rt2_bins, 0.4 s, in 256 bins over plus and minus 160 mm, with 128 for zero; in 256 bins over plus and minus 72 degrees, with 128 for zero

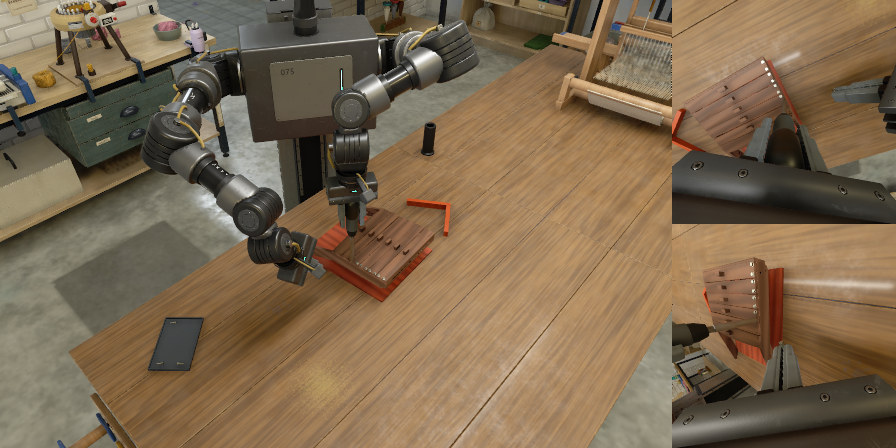R 536 -63 126, -38 47 -80, 69 -43 -58, 2. L 483 34 213, 0 0 -100, 0 -100 0, 35. Base. Camera 1377 -139 1008, -74 11 -66, 17 98 -3

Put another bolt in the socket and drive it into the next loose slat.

0 125 179 134 161 97 170 255 128 128 128 128 128 128 198 128 128 128
